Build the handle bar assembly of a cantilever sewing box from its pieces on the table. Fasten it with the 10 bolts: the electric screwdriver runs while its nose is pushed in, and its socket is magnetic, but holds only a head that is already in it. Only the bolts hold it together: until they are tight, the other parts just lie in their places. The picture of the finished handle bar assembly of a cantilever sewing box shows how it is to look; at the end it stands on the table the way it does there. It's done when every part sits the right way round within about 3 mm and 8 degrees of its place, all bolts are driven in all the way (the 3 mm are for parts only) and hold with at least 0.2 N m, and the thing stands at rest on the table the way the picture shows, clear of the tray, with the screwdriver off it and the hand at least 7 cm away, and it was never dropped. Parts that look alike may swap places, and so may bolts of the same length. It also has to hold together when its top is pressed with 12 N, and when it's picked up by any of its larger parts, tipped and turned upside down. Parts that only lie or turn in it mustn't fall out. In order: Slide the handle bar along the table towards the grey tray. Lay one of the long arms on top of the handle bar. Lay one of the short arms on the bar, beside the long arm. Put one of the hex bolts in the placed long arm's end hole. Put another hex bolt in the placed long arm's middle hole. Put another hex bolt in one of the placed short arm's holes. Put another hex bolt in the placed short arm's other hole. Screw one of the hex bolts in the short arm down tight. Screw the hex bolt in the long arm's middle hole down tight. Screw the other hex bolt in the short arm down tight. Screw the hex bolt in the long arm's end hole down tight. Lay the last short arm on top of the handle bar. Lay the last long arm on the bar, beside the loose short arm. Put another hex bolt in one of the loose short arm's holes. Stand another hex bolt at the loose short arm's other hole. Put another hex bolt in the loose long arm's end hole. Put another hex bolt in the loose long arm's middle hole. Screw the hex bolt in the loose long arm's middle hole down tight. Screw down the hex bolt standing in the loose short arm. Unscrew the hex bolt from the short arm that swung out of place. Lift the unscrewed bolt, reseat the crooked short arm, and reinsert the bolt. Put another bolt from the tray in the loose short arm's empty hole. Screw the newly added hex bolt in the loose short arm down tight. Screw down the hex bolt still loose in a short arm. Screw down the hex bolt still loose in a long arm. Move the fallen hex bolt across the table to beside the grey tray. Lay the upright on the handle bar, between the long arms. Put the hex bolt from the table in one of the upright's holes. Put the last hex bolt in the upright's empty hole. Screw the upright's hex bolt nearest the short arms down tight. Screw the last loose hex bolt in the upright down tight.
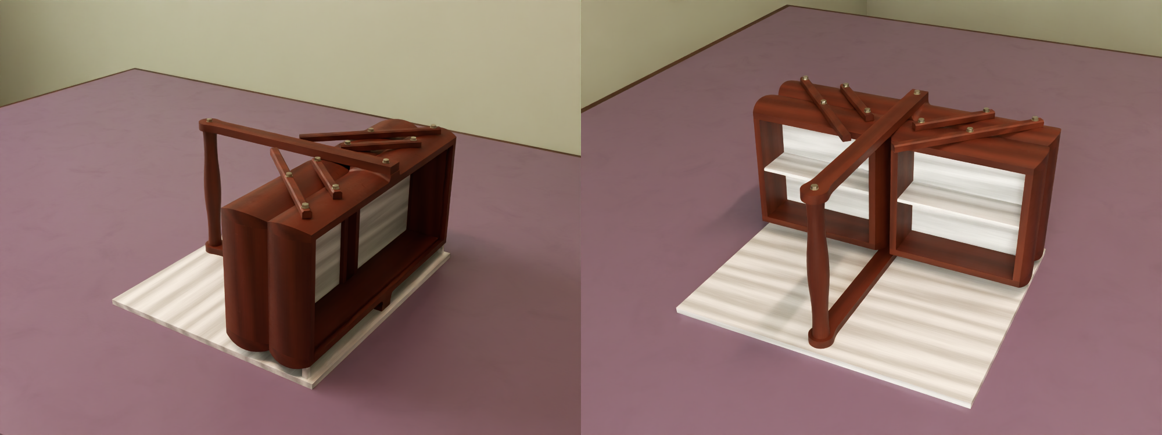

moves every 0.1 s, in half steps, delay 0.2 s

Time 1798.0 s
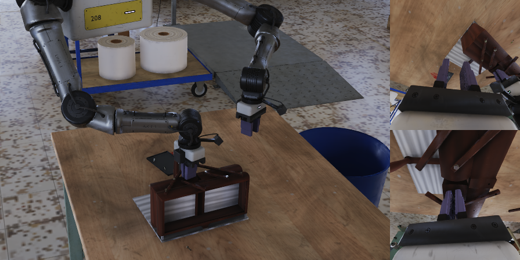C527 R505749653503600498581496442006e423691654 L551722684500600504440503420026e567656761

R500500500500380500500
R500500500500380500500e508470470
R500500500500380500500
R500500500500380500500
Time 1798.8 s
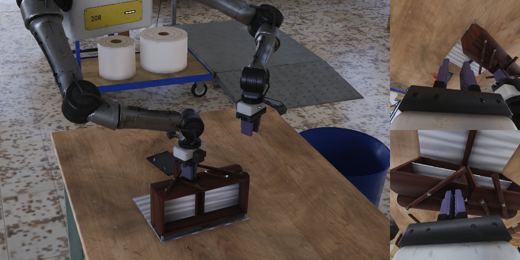C527 R506749656503600503549496587006e427678642 L551722683500600503440503420026e567656761

R500500500500380500500e513470482
R498500499500380500500
R498500499500380500500
R498500499500382500500
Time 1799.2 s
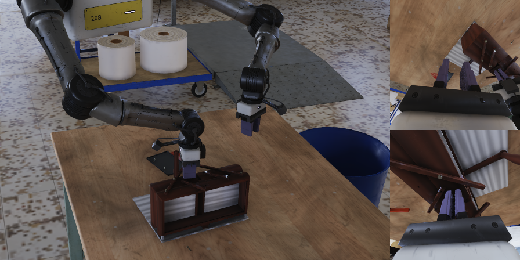C527 R505749657499600504452496588006e430672638 L551722684500600503440503420026e567656761

R500500497500382500500e515472489
R501500498500380500500
R501500498498380499500
R501500498498382499500
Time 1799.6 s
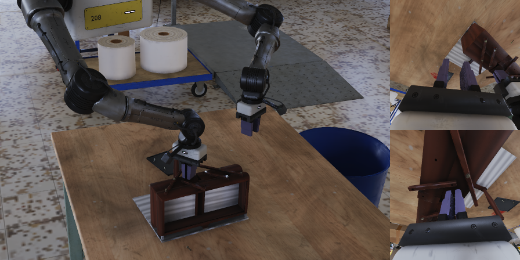C527 R503749657496600502402496517006e433667636 L551722684500600504440503420026e567656761

R501500498500380500500
R501500498500380500500e514476493
R501500498498382499500
R501500498498382499500
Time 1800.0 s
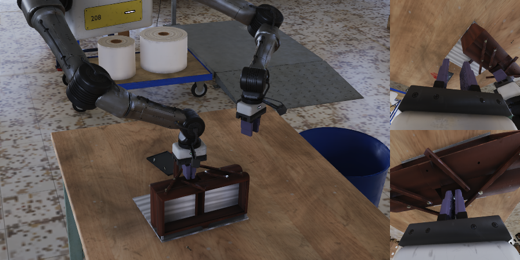C527 R502749655497600498425496434006e435663634 L551722684500600504440503420026e567656761

R501500498500380500500
R501500498500380500500e514480499
R503500500500418500514
R503500500500510500504
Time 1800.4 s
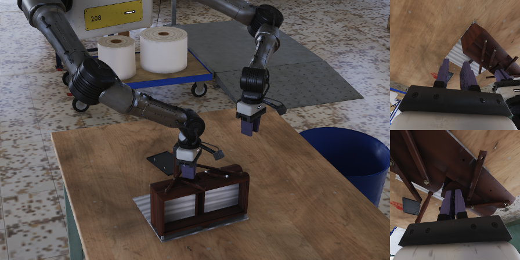C527 R503749654499600496494496400006e438659634 L551722684500600503440503420026e567656761

R503500500498586499500
R503500500498616499500
R500502503500620500500e490516502
R499500502500620500500
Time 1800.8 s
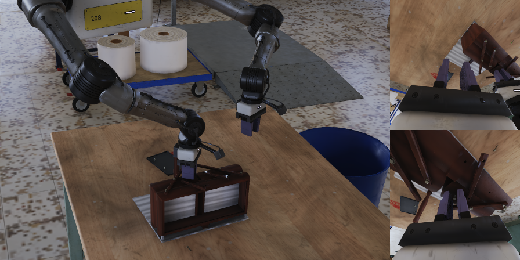C527 R503749654498600497455496411020e437661634 L551722684500600503440503420026e567656761

R500500500500620500500
R500500500500620500500
R500502500500620500500e489518506
R500500500500620500500
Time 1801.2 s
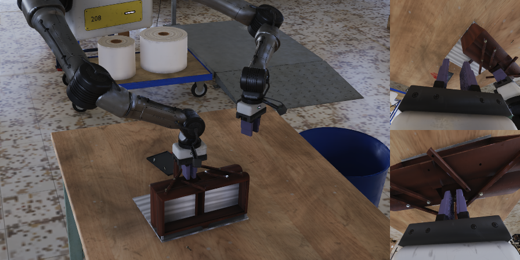C527 R503749656496600500402496480010e434665635 L551722684500600503440503420026e567656761

R500500500500620500500
R500500500500618500500
R500500500500618500500e489522509
R500500500499620502500
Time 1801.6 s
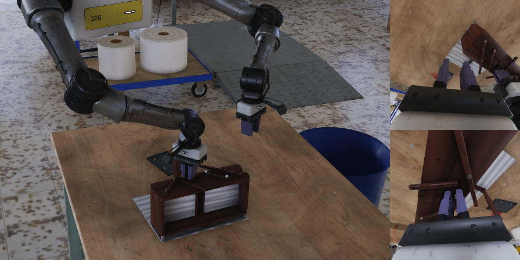C527 R504749657498600504431496572010e431670637 L551722684500600504440503420026e567656761

R500502500500620500500
R500502500500618500500
R498500499500618500500e489522512
R500500500500618500500
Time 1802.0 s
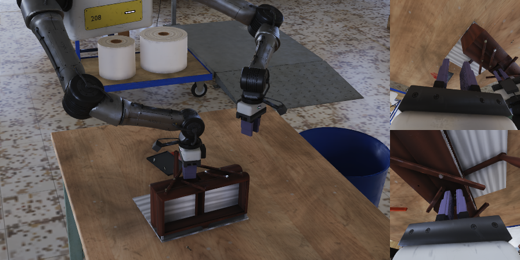C527 R506749657501600504514495599010e428675640 L551722684500600504440503420026e567656761

R500500500500620500500
R500502503500620500500
R502500501500620500500e491526522
R500500500499618502500
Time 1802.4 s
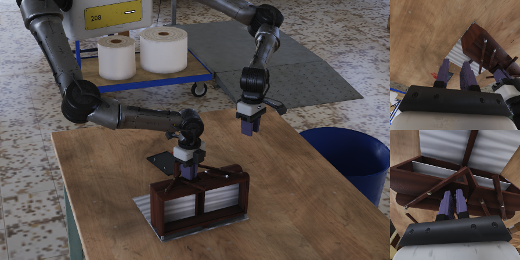C527 R506749655504600503580495560010e426681644 L551722684500600503440503420026e567656761

R500500500499618502500
R500500500500618500500e490526526
R500500500498620499490
R501500498498620499500
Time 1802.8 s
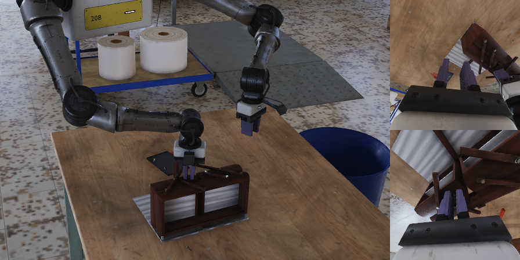C527 R506749654504600499597496476010e424687649 L551722684500600504440503420026e567656761

R500502503500600500500e496522529
R499502502500554500500
hold
hold
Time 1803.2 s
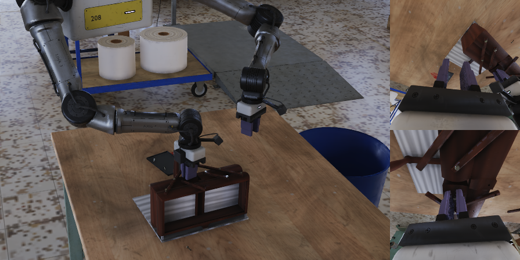C527 R505749653502600497559496419006e423691655 L551722684500600503440503420026e567656761

hold
hold
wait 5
R501500498500482500500
R501500498500436500500
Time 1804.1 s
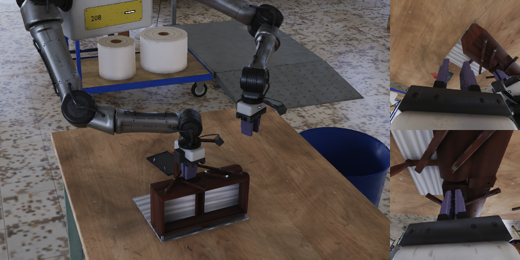C527 R505749653502600497560496420006e423691655 L551722684500600504440503420026e567656761

R500500500500398500500
R500500500498382499500e505472464
R500500500500380500500
R501500498500380500500
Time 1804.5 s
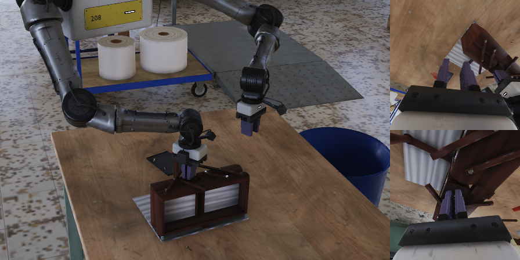C527 R506749654504600499598496483006e424687649 L551722684500600503440503420026e567656761

R501500498500380500500e510470471
R501500498500382500500
R501500498500382500500
R500498500500382500500e511470478
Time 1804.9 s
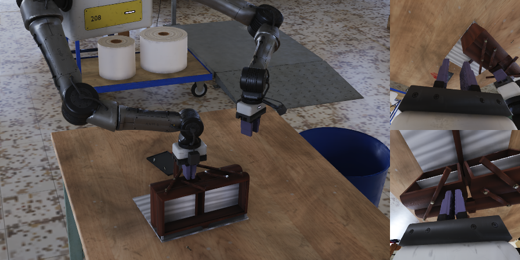C527 R506749655504600502582496557006e426681643 L551722684500600503440503420026e567656761

R500498500500380500500
R500500500500380500500
R500500500500380500500
R500498500500382500500e515470483
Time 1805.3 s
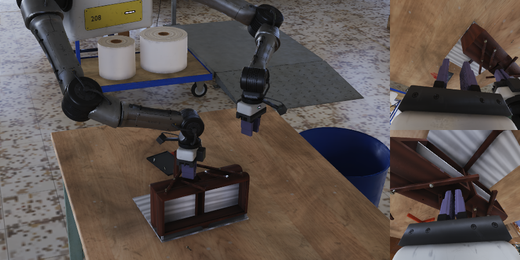C527 R505749657501600504506496600006e428675639 L551722684500600503440503420026e567656761

R500498500500382500500
R500498500500380500500
R500498500500380500500
R502498501500382500500e515472492
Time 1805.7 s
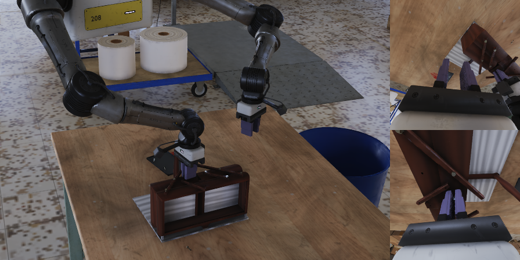C527 R504749657498600503426497567006e431670636 L551722684500600503440503420026e567656761

R502498501500382500500
R502498501500380500500
R500498500500380500500
R499498502500380500500
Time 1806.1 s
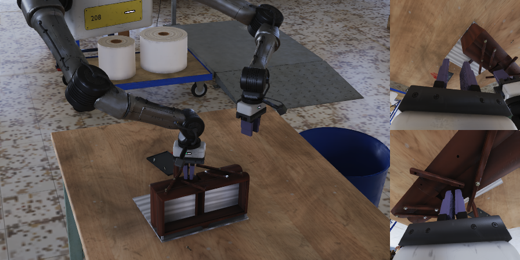C527 R502749656497600500404497473006e434665635 L551722684500600503440503420026e567656761

R499498502500380500500e515476495
R499498502500380500500
R499498502500382500500
R500498500500382500500
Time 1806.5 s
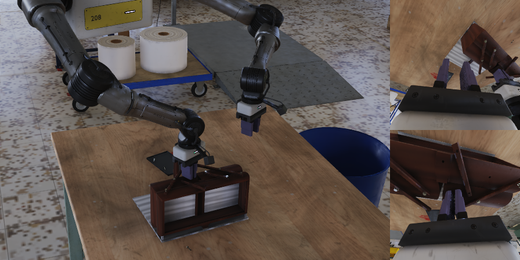C527 R503749654498600497451496413006e437660634 L551722683500600503440503420026e567656761

R500498500500418500514
R500500500500508500504e503496500
R500500500500586500500
R500500500500616500500
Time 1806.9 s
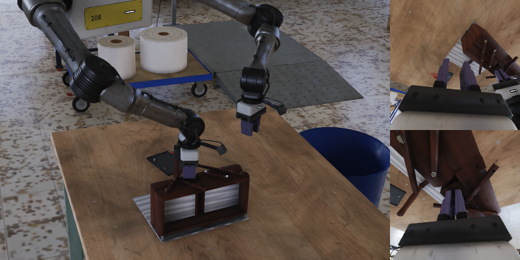C527 R503749654500600496496496400006e438658634 L551722684500600503440503420026e567656761

R500500500500620500500
R498500499500620500500e490516502
R498500499500620500500
R500500500500620500500
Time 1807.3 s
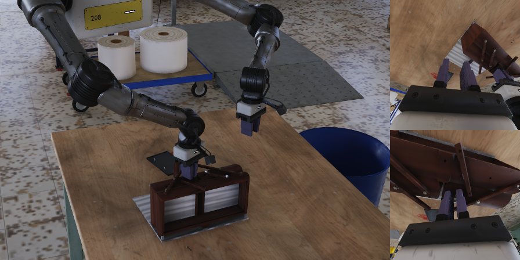C527 R502749655497600498420497440010e435662634 L551722684500600503440503420026e567656761

R502500501500618500500
R502500501500618500500e492518506
R500500500500620500500
R500500500500620500500
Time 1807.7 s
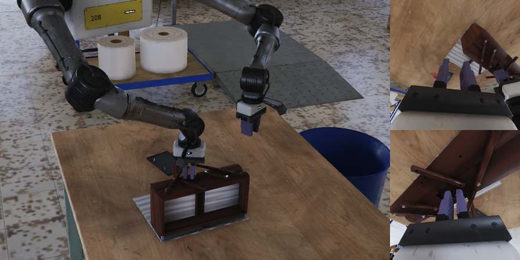C527 R503749657497600502406497535010e433666636 L551722684500600504440503420026e567656761

R500502500500620500500
R500502500500618500500e489522509
R500500500500618500500
R501500498500620500500
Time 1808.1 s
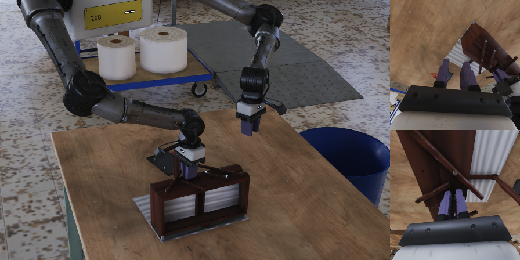C527 R505749657499600504459496591010e430672638 L551722684500600504440503420026e567656761

R500502500500620500500
R499502502500620500500e490524515
R500500500500620500500
R501498498500618500500
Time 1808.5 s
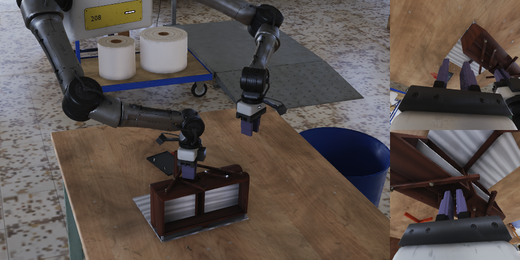C527 R506749656502600503546496589010e428678641 L551722684500600503440503420026e567656761

R499500502500618500500
R499502502500620500500e489526522
R500500500500620500500
R500500500500618500500
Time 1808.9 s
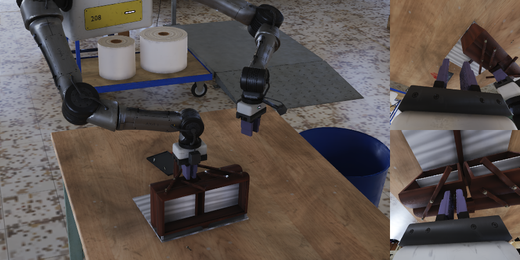C527 R506749655504600501598496520010e425684646 L551722684500600504440503420026e567656761

R499500502500618500490e490528529
R499500502500620500500
R500500500497600500500
R500500500499554502500
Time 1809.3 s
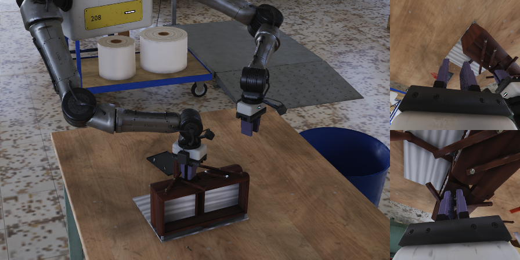C527 R505749653503600498570496428010e423690652 L551722684500600503440503420026e567656761

R502500501500516500500
hold
hold
hold
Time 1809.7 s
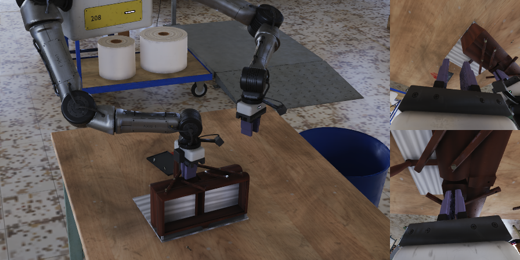C527 R504749653502600497558496419006e423691655 L551722683500600503440503420026e567656761

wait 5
R502500501500478500500
R502500501500430500500e503480473
R502498501501394498500
R502498501501382498500
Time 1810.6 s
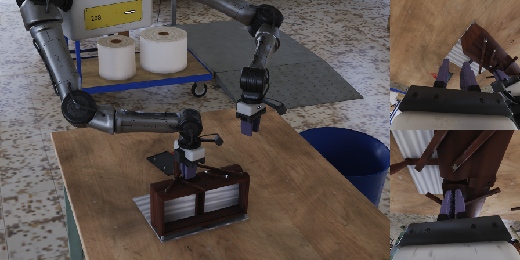C527 R505749653502600497569496428006e424690652 L551722683500600503440503420026e567656761

R502498501500382500500
R502498501500382500500e511468470
R502500501500382500500
R502500501500382500500
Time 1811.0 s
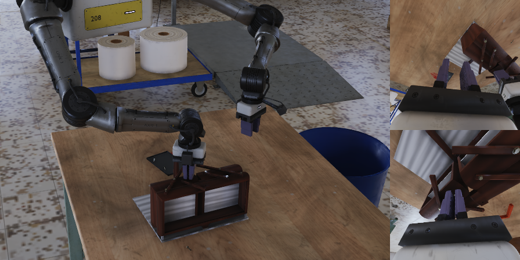C527 R506749654504600500600496507006e425684646 L551722683500600503440503420026e567656761

R502500501500380500500
R500500500500380500500e514468478
R500500500500382500500
R500500500500382500500
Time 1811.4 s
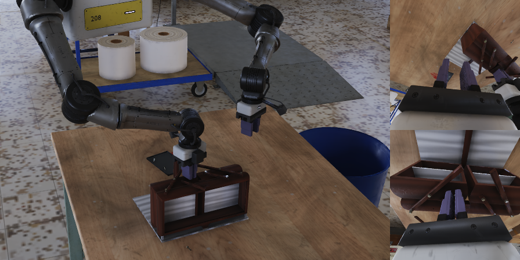C527 R506749656503600503557496582006e428677641 L551722683500600503440503420026e567656761

R500500500500380500500
R500500500500380500500e513472485
R500500500500380500500
R498500499500382500500
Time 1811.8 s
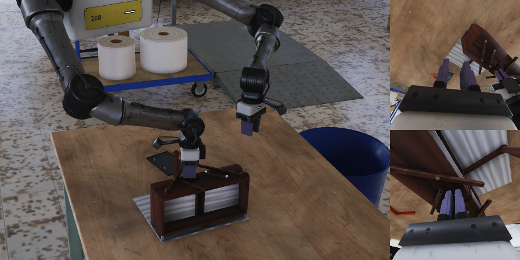C527 R505749657499600504460496592006e430672638 L551722684500600503440503420026e567656761

R498498499498380499500
R500498497498380499500e514472491
R500498497500382500500
R500498497500382500500
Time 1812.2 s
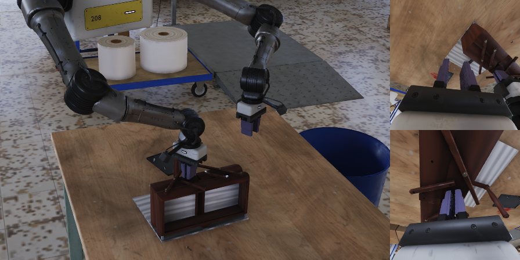C527 R503749657497600502407496537006e433666635 L551722684500600504440503420026e567656761

R500498497500380500500
R501498498500380500500e515476495
R501498498500382500500
R501498498500380500500
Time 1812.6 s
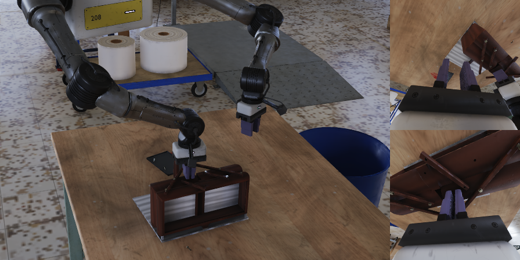C527 R502749655497600499419496441006e436662634 L551722684500600504440503420026e567656761

R501500498498380499500
R503500500500380500500e513480498
R503500500500426500514
R503500500500520500504
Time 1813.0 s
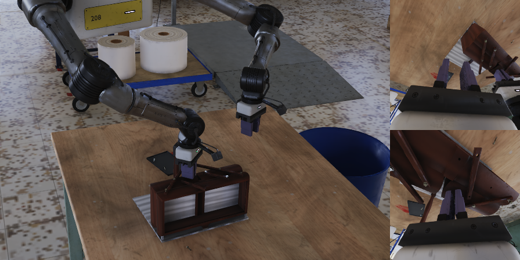C527 R503749654499600496484496401006e438658634 L551722684500600503440503420026e567656761

R502500501500592500500
R503500500498618499500e490514502
R502500501500620500500
R500500500500620500500
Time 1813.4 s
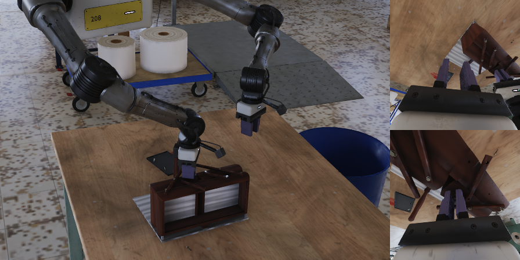C527 R503749654498600497452496412020e437660634 L551722684500600503440503420026e567656761

R498502499500620500500
R497502500500620500500e487518502
R500500500500620500500
R502498501500620500500
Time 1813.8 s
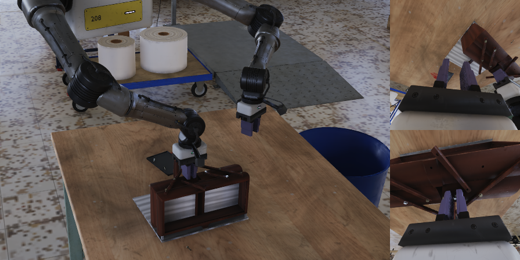C527 R502749655496600500404496472010e434664635 L551722684500600503440503420026e567656761

R500500500500618500500
R500500500500618500500e489520509
R500500500499620502500
R500500500500620500500
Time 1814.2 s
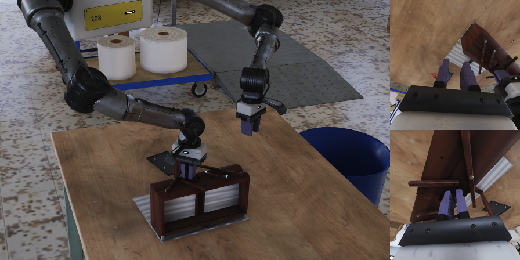C527 R504749657498600504425496566010e431669636 L551722684500600503440503420026e567656761

R500502500500620500500e488524511
R498502499500618500500
R500500500500618500500
R499500502500620500500
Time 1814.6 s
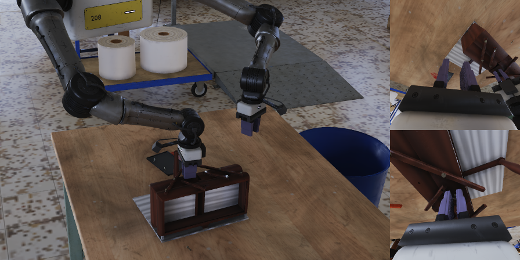C527 R506749657501600504505496600010e429674639 L551722684500600503440503420026e567656761

R500500500500620500500e491524516
R500500500500620500500
R500500500500618500500
R499500502500618500500
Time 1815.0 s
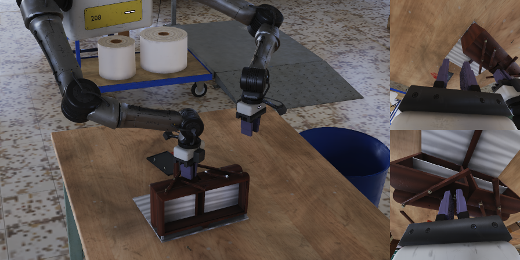C527 R506749655504600503574496567010e426680643 L551722684500600503440503420026e567656761

R500500500500620500500e493526523
R501500498500620500500
R501500498500618500490
R500502503500618500500e495528533
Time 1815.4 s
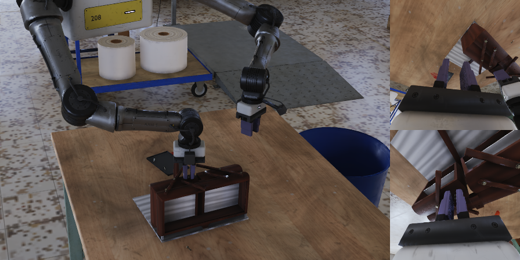C527 R506749653504600499596496473010e424686648 L551722683500600503440503420026e567656761

R500502503499596502500
R501500498499550502500
hold
hold
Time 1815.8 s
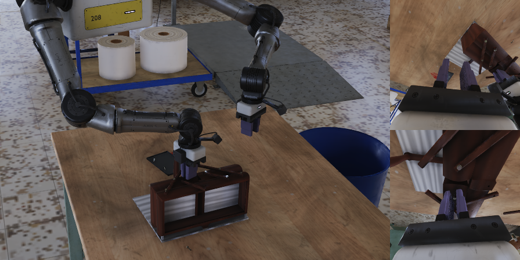C527 R504749653502600497560496420007e423691654 L551722684500600504440503420026e567656761

hold
hold
hold
hold
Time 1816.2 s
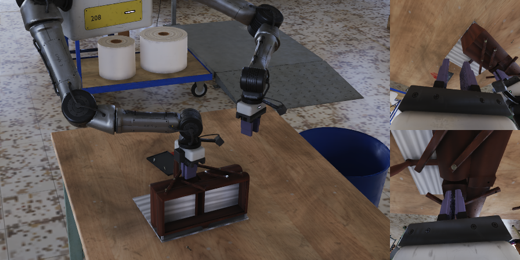C527 R504749653502600497559497419006e423691654 L551722684500600504440503420026e567656761

hold
hold
hold
R501500498498470499500
